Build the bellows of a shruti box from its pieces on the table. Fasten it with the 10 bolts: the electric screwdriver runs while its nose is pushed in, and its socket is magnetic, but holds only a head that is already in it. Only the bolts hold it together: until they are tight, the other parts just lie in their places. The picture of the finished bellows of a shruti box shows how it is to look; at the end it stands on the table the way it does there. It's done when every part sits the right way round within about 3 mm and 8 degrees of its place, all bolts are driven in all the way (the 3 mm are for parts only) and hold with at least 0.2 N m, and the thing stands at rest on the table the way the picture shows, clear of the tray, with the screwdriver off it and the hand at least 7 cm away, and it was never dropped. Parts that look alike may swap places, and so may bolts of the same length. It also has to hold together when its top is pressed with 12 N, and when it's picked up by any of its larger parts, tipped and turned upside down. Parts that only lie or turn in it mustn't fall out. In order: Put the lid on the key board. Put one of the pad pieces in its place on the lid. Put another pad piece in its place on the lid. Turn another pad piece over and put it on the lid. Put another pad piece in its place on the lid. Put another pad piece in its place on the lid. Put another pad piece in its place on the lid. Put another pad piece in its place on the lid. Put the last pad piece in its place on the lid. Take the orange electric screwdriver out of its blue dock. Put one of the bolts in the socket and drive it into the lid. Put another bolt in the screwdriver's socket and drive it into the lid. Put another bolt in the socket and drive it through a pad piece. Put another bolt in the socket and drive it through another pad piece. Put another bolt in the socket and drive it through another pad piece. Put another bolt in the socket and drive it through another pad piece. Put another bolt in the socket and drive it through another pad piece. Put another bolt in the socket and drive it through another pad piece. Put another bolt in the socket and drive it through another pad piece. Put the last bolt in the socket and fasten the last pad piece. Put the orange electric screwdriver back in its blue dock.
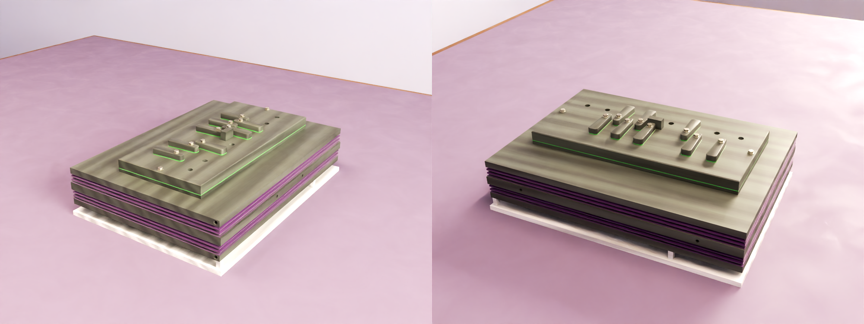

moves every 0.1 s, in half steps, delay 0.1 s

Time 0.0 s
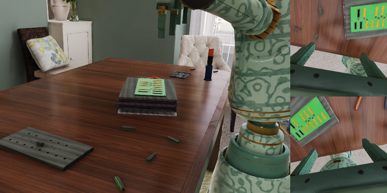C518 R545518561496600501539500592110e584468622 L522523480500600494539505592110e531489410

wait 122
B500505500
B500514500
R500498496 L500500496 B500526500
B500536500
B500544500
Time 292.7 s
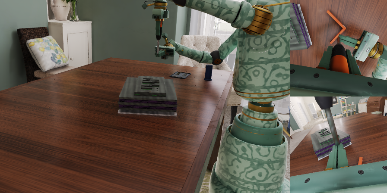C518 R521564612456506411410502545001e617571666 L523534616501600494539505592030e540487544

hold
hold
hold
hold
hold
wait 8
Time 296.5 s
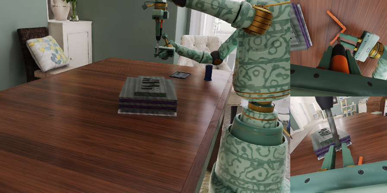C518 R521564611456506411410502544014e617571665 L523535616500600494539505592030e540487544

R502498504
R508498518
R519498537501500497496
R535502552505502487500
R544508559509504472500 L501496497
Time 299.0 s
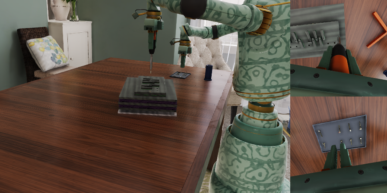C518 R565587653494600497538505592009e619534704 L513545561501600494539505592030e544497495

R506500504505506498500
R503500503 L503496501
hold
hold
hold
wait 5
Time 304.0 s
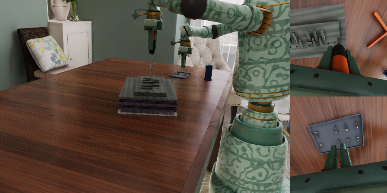C518 R566589654496600500541502591009e619535704 L513545561500600494539505592030e544498495

R515542495 L504506498
R514534496 L502504499
R507524497 L502502499
R504516498 L502502499
R502514499 L503502501
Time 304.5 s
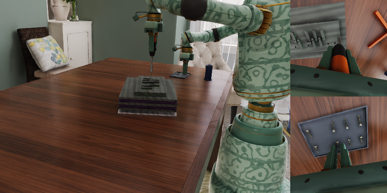C518 R569598653496600500541501591009e622540703 L513547561501600494539505592030e544499494

R502512499 L503502501
R502508499 L502502499
R502504499 L502502499
L502504499
hold
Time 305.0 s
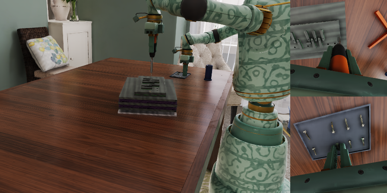C518 R569600653496600500541502591009e622541703 L514549561500600494539505592030e544500494

R502502499
hold
L501498502
hold
hold
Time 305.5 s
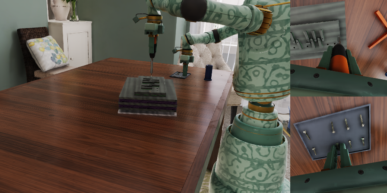C518 R569600653496600500541501591009e622541703 L514549561501600494539505592030e544500494

hold
L502498499
L502502499
L502506499
L500510500
L500512500
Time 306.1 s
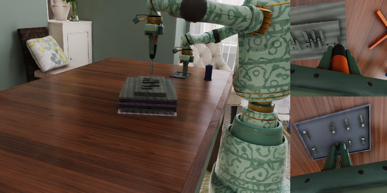C518 R569600653496600500541501591009e622541703 L514551561500600494539505592030e544500494

L502512499
L502514499
hold
L500508500
hold
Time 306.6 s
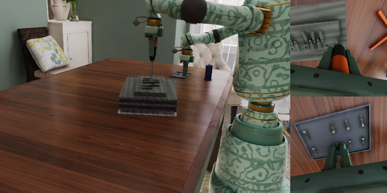C518 R569600653495600500541502591009e622541703 L514553561500600494539505592030e544501494

hold
hold
hold
L502508499
hold
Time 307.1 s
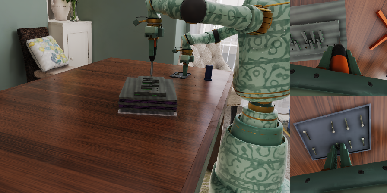C518 R569600653495600500541502591009e622541703 L514553561500600494539506592030e544502494

L500508500
L500508500
hold
hold
hold
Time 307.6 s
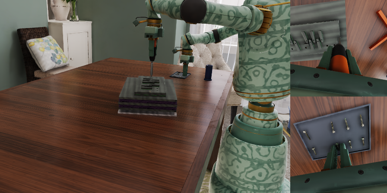C518 R569600653495600500541502591009e622541703 L514553561500600494539506592030e544502494

hold
hold
hold
hold
L500508500
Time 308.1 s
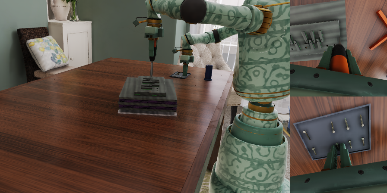C518 R569600653495600500541502591009e622541703 L514553561500600494539506592030e544502494

hold
hold
L500508500
hold
hold
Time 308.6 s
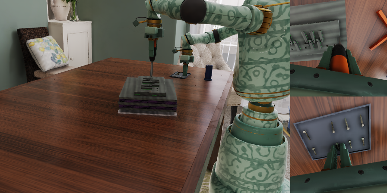C518 R569600653495600500541502591009e622541703 L514553561501600494539506592030e544502494

hold
L502508499
hold
L500508500
L500508500
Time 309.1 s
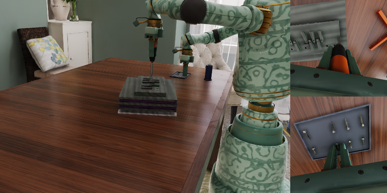C518 R569600653495600500541502591009e622541703 L514553561500600494539506592030e544502494

hold
hold
R500502500499500498491 L500508500
hold
hold
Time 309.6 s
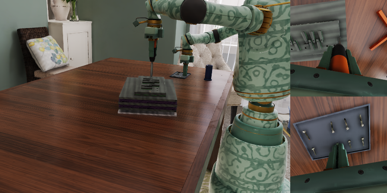C518 R569600653496600500542501591002e622541703 L514554561500600494539506592030e544502494

R499490498500500500500 L500508500
R497470499
R489456490492490506500
R475454474481476511500e504500500 L502508499
R463462462471466518500
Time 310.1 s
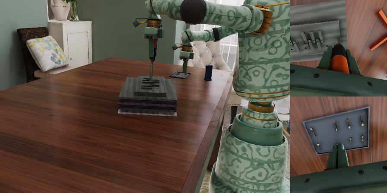C518 R566593650492599493534509594002e622539704 L514554561500600494539506592030e544502494

R454474457467460524500 L500508500
R449482455466456531500
R445484452466456535500 L500508500
R447482451466458537500
R450484452470458540500
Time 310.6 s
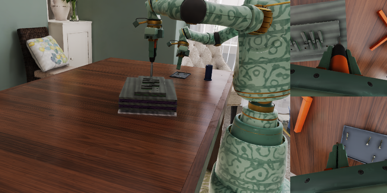C518 R555587640478590462495538592002e624545701 L514554561500600494539506592030e544502494

R450482452471460544500
R449480455470464546500 L500508500
R449478455472466550500
R450476457475470551500
R450476457476472553500
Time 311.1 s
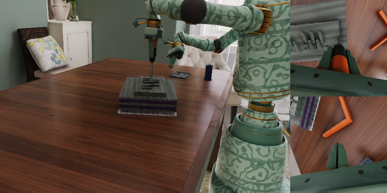C518 R542582628465564432448547572002e624556694 L514554561501600494539506592030e544502494

R452476456477474556500 L500508500
R452476456478478558500e493550435
R452476458478482558500
R455480463480486553500
R462484469484490547500
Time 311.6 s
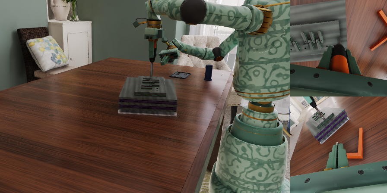C518 R529576618457529414417524550002e622567679 L514554561501600494539506592030e544502494

R471486476486494537500
R478490481490498526500
R485492487495500518500
R490496492497500512500
R495498494497500508500
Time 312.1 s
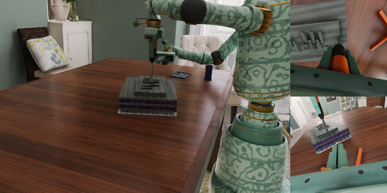C518 R522573612456508411411504545002e618571667 L514554561501600494539506592030e544502494

R497500497498500505500 L500508500
hold
hold
hold
hold
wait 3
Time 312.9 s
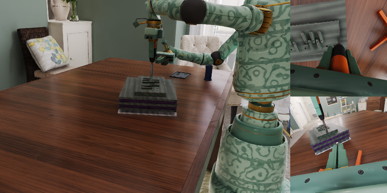C518 R521573612456506411411502545002e618571666 L514554561501600494539505592030e544502494

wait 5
L502498499
L504486498
L504474498
L503460501
L504450523
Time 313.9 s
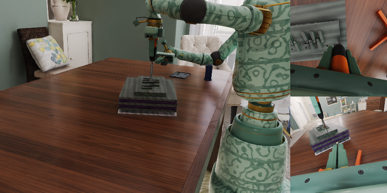C518 R521573612456506411411503545002e618571666 L514552561500600494539505592030e544501494

R502498499 L503448551
L508454580
L515464596
L520472603
L521474605
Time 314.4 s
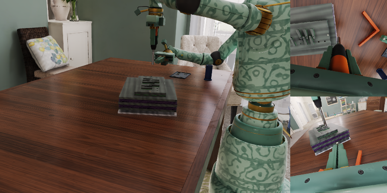C518 R521573612456506411411503545002e618571666 L516540578501600493539506592030e539491512

L520478603
L521482600
L520488592
L516494583
L512498565
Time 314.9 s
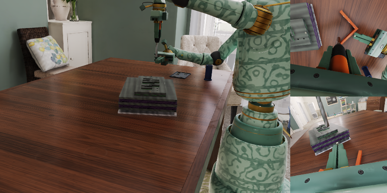C518 R521573612456506411411503545002e618571666 L521536604501600493539506592030e539487535

L511498548
L508498532
L505496522
L504496514
L502496510
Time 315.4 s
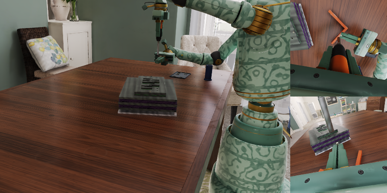C518 R521573612456506411411503545002e618571666 L523536614500600494539505592030e540487543

hold
hold
hold
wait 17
R502496499
R502490499
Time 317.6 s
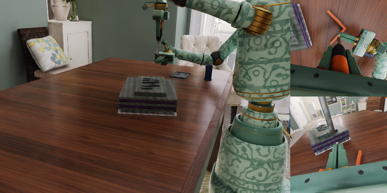C518 R521573612456506411411503545002e618571666 L523535615500600494539505592030e540487544

R503482497
R503478497 L503496501
R504478498
R502480499499498503500
R502484499
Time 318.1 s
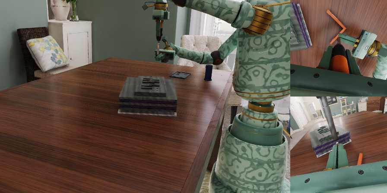C518 R522568611456506410410502544002e617570667 L523535616500600494539505592030e540487544

R502486499500500500500
R502486499
R500484500
R500484500
R500482500
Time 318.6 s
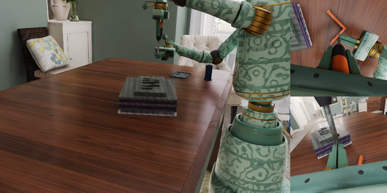C518 R522565611456507410410502544002e617570668 L523535616500600494539505592030e540487544

R500482500
R500484500
hold
R501496497
R501502497
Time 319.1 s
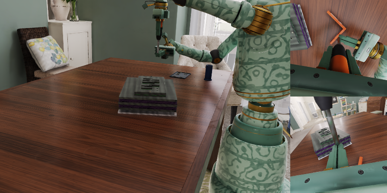C518 R521564612456507411410502544002e616569669 L523534615500600494539506592030e540486544

R502506499
R502506499
hold
hold
hold
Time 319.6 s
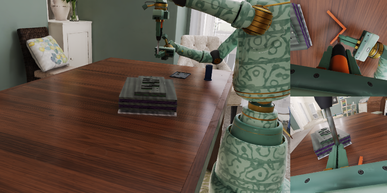C518 R522565611456506410410502544002e617570668 L523535615500600494539506592030e540487544

hold
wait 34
R500500500500500500515
R500500500500500500512
hold
R502498499
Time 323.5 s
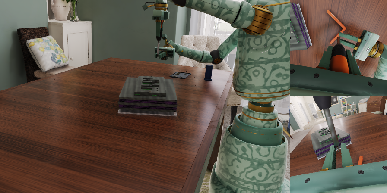C518 R521565611456506410410502544014e617570668 L523535616500600494539505592030e540487544

R506498508
R516498526
R527500545502500495496
R538504560507502481500
R543512562510506465500 L500496491
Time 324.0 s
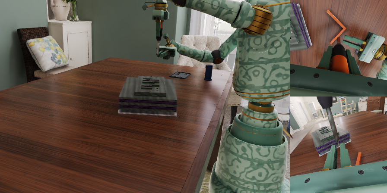C518 R525565618456509411411505545009e619570671 L523535615500600494539505592030e540487544

R544520553515508451500 L497492473
R546524543520512443500 L493488446
R546524538521516440500 L492488416
R548524538522520442500 L491492399
R545526541523524444500 L489496393
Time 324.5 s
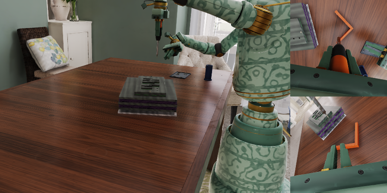C518 R538571631458542420426536557009e627561690 L521534602500600494539505592030e539486533

R544528544525528445500 L490500395
R542528545526530446500 L491502392
R544528544525532449500 L493500391
R544528544526536451500 L493498391e522520409
R546526543530538454500 L493498391
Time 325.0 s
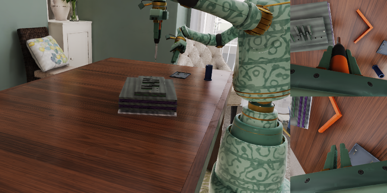C518 R549578642468576443467547582009e629548702 L518534575500600494539505592030e541488507

R547522540531540457500 L492500390
R547522540533542461500 L491500388
R544520544533544465500e485470511 L489498389
R542518545532542468500 L487498389
R538516540530538473500 L487500389
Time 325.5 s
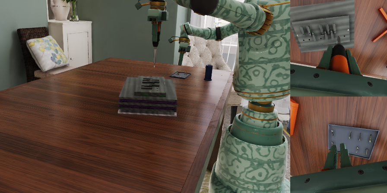C518 R561584653483596477515526595009e627537707 L516535546500600495539505592030e550494485

R529512531527530481500 L486500392
R525510522520522486500 L487500394
R517506514514516492500 L489506402
R513504509508510494500 L490514415
R510502507506506495500 L493522431
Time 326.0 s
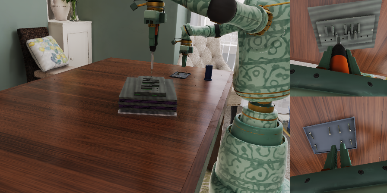C518 R567587660494600498539504592009e624532708 L512536519501600495539505592030e562499471

R507500506505504498500 L495524450
R504500505 L496524467
R503500501500502500500 L497518479
L499512487
L499506492
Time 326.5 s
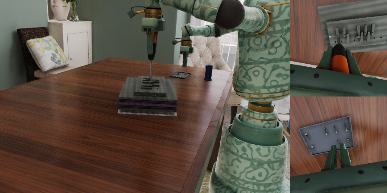C518 R568588661496600501542501591009e624531708 L510542509501600494539505592030e567503466

L500504496
L501500497
hold
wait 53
R503500501
R507512497 L502500499
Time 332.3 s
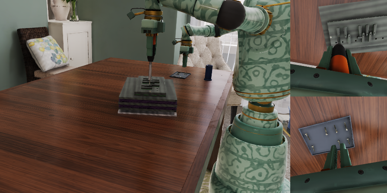C518 R568588661496600500542501591009e624531708 L510544508501600494539505592030e567504466

R512530492 L502504499
R516540493 L504506498
R517540494 L502506499
R514532496 L502504499
R508520499 L500504500
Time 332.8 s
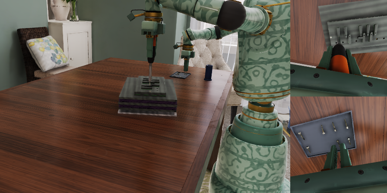C518 R572596659496600500542501591009e627536707 L510545508501600494539505592030e568504465

R503514501 L502504499
R501512502 L502502499
R500510500 L502502499
R501508497 L500502500
L500504500
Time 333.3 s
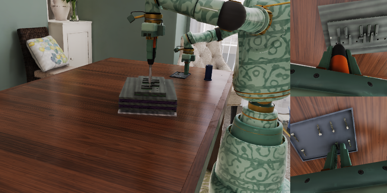C518 R572600659496600500542501591009e627538707 L510547508501600494539505592030e568505465

L503504501
L502506499
hold
L500504500
hold
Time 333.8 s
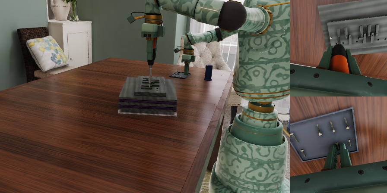C518 R572600659496600501542501591009e627538707 L510547508500600494539505592030e568505465

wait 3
L500502500
L500498500
L500496500
L500496500
hold
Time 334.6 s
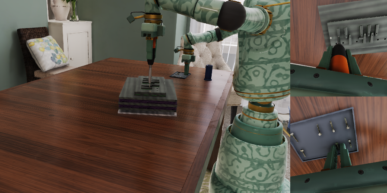C518 R572600659496600501542501591009e627538707 L510547508501600494539505592030e568505465

L503498501
L503502503
L501504502
hold
hold
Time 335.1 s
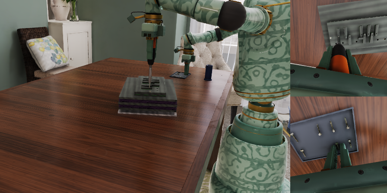C518 R572600659496600500542501591009e627538707 L510547508500600494539506592030e567505465

hold
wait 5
L502500499
L502496499
hold
L500496500
